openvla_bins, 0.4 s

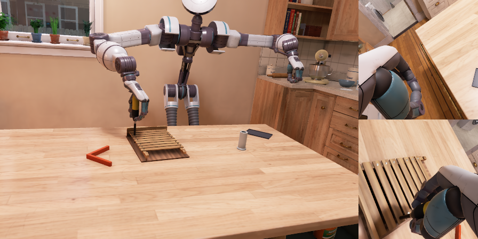R -218 -18 1392, -28 92 27, 80 38 -46, 20, tips 22 40 152, 33 80 154, 9 80 154. L 698 -222 1740, -8 96 29, -29 -30 91, 0, tips 24 -50 133, 28 -64 135, 9 -54 88. Base. Camera 539, 8 -95 -29

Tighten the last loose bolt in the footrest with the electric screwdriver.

128 130 128 128 128 128 11 128 128 128 128 128 128 128 128 128 128 128 128 128 128 128 0 128 128 128 128 128 128 128 128 128 128 128 128
